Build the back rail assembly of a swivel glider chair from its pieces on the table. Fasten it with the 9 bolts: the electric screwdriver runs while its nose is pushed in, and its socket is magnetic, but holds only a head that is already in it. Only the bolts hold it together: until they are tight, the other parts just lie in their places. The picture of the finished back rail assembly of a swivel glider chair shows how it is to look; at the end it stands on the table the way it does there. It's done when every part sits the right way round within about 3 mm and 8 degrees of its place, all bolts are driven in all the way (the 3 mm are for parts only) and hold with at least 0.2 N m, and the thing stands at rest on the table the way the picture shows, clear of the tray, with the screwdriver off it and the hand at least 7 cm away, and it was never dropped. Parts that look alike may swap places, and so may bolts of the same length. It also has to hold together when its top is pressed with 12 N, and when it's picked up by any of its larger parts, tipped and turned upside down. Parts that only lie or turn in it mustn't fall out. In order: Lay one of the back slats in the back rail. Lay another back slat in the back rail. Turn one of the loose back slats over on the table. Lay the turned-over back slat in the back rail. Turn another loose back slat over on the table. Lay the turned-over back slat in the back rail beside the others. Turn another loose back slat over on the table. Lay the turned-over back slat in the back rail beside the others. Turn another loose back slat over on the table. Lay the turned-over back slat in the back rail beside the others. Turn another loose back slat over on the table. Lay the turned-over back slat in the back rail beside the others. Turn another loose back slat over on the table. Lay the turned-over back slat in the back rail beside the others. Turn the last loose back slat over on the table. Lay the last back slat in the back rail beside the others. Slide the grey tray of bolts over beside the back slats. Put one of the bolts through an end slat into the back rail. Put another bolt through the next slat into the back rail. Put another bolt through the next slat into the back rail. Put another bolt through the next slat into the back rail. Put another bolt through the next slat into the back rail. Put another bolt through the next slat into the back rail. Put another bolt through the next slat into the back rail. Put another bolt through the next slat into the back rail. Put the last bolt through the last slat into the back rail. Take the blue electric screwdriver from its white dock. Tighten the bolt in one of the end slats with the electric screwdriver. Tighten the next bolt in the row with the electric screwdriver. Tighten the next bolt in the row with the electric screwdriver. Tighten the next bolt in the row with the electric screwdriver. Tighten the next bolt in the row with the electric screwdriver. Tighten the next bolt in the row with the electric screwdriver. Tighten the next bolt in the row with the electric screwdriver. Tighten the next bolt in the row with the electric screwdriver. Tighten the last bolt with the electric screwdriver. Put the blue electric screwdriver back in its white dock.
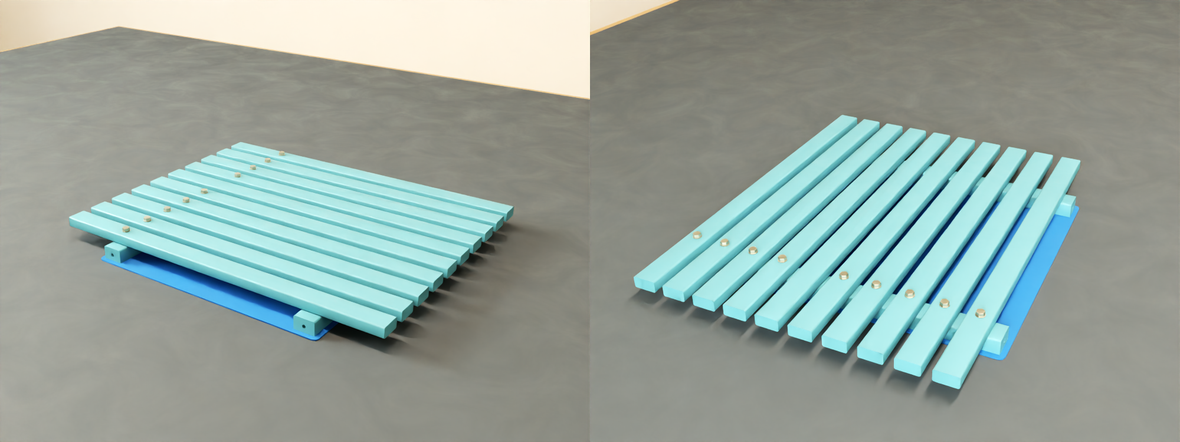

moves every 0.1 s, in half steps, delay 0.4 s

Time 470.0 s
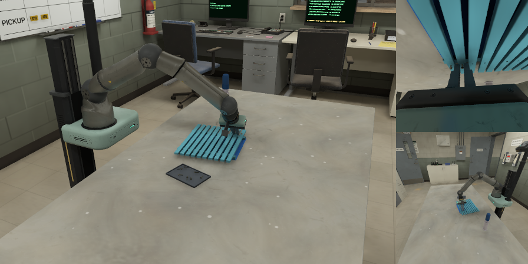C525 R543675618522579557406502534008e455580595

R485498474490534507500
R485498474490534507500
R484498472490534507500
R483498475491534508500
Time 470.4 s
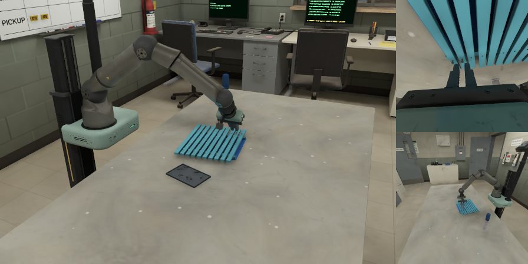C525 R542670615529582549413502549011e451573597

R482498476492534510500
R483500475492534510500
R485500474492534510500
R483500475493534512500
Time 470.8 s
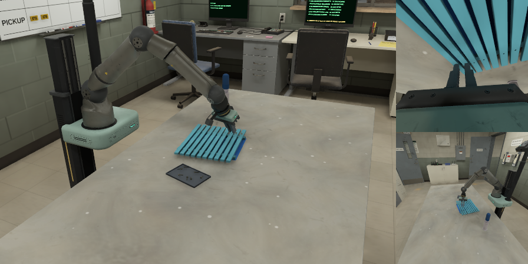C525 R538670609535587534429502570011e447565603

R480498475493534512500
R479500476493534512500
R480500475495534511500
R482500476496534512500
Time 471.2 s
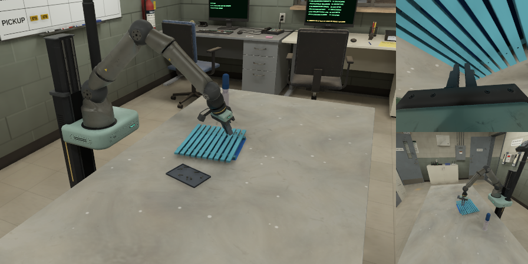C525 R534669603536591520450501586011e445560611

R480502477497534514500
R480502477497534514500
R479500476499536513500
R479500476499534513500
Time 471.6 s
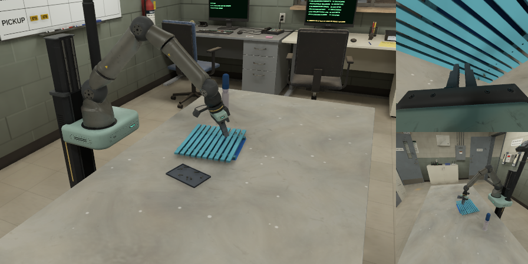C525 R530669598531595507474501597011e445557619

R480500477501534512500e512508528
R479500480501534512500
R478502478501534512500
R478502478503534512500
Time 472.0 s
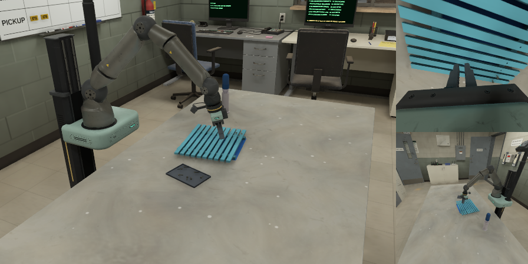C525 R525669592522598499501501600011e447558626

R479500480503534512500
R479500480505534511500
R479502480505534511500
R479500480505534511500
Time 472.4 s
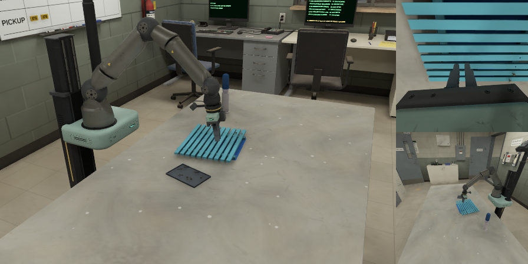C525 R520670587512599495527501596011e450560630

R480500482507534510500
R479500480508534509500
R480500482508534509500
R480500482508534509500
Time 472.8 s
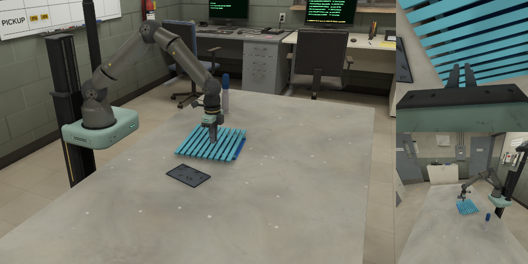C525 R515670583503600497552501585011e452562630

R480500482510534508500
R480500482510534508500
R482500481510534508500
R483500482511534505500
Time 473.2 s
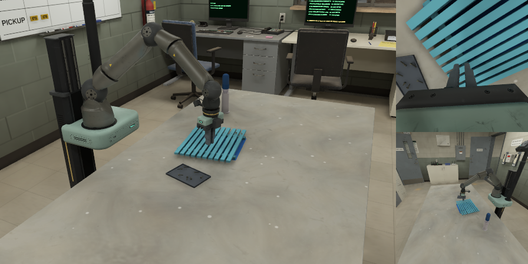C525 R511670579495600504573501569011e454565628

R482500483512534504500
R482500483512534504500
R483500482512534504500
R483498482512534504500e501508480
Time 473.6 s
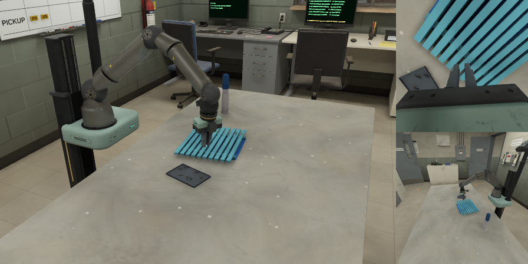C525 R507670575492599514588501547011e456567624

R483498482511534502500
R484500484513534501500
R485500481513534501500
R486500483512534499500
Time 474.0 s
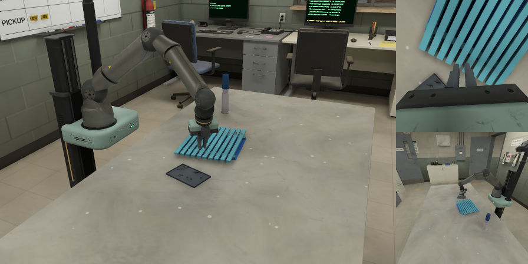C525 R503669571494597525598500522011e455568618

R486500483511534498500
R487500480512534497500
R487500480512534497500
R487498480512534497500
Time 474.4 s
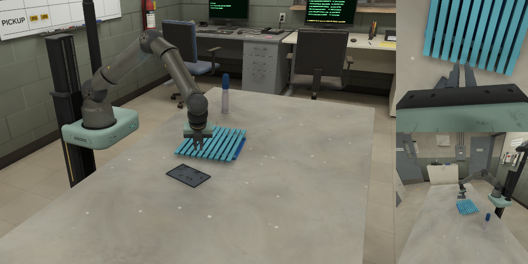C525 R500669567501594534600500495011e455569613

R488498482512534497500
R488500482511534495500
R487500480510534493500e488494486
R485502478510534493500
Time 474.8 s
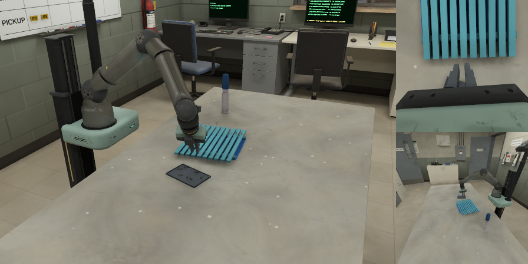C525 R497669563514590541595500469011e452569607

R488504479510534493500
R487502477509534492500
R487502477509534492500
R487504477509536492500
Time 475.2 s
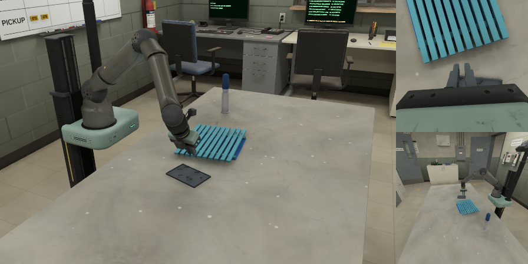C525 R494669558528586543583500445011e449567603

R489504476506536491500
R489504476505534489500
R487506477507534488500
R485508474505534489500e491496490
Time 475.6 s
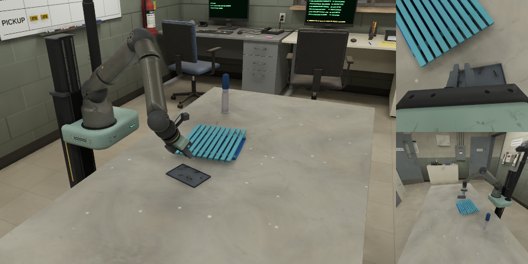C525 R491670553545580539566500425011e446566599

R485506474505534489500
R486506476504534488500
R486506476502534489500
R488506475502534489500
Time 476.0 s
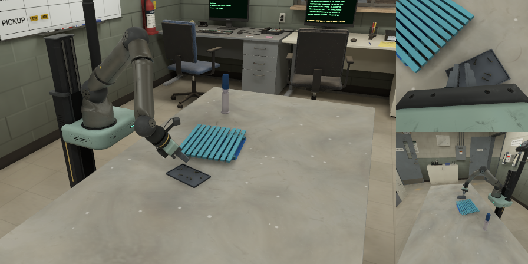C525 R488671548560574529543500410011e442564596

R488508475502530489500
R490520482500522493500
R493528490499512496500
R499520496501506497500
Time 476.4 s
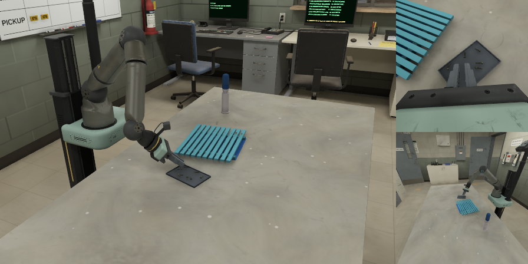C525 R485672542572568513518500402011e439563593

hold
hold
hold
hold
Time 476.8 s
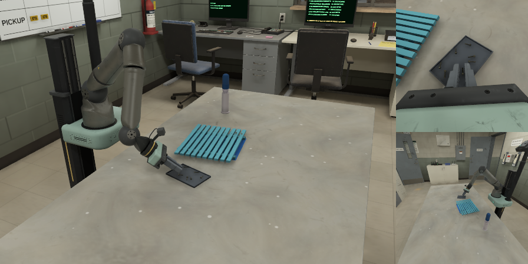C525 R483677538577564503503500400011e439565590

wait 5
R498504501
R498510501
R498514501
R498512501
R497510499
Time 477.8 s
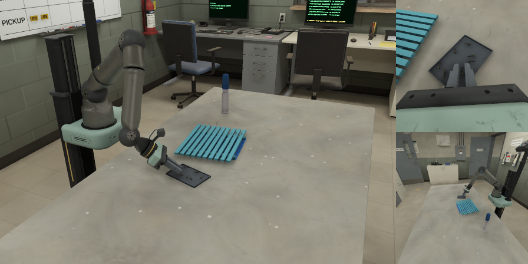C525 R483677539577564502503500400011e439565590

R500508500
R500506500
hold
hold
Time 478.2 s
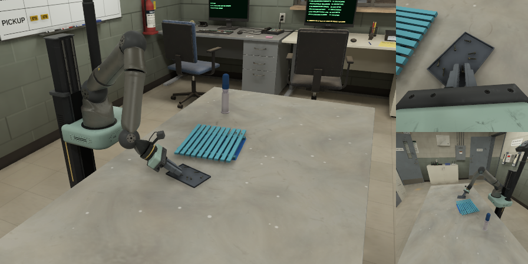C525 R483680539577564502503500400011e440567589

hold
hold
hold
hold
R500502500
R500504500
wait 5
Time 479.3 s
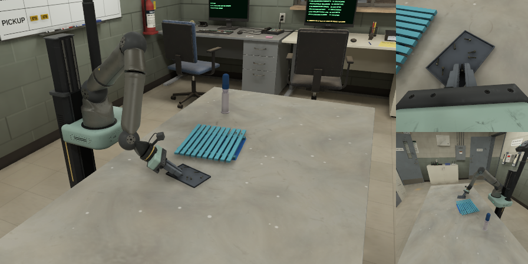C525 R483681539577564502503500400011e440568588

hold
hold
R501502502
R501500502498500501489
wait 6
